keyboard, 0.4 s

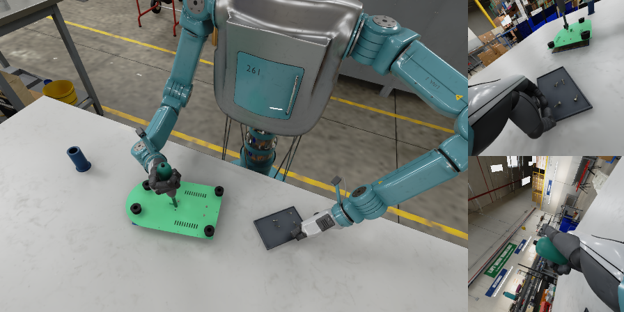R -81 498 343, 87 -45 -20, -19 7 -98, 0, tips 65 96 78, 21 34 81, 5 30 64. L 251 723 316, -15 96 23, 84 0 54, 1, tips 18 -35 106, 18 -58 108, 6 -43 74. Base. Camera 1490, 5 77 64, 100 -7 0

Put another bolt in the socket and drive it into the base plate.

R> a1 f3 s1 L> x1
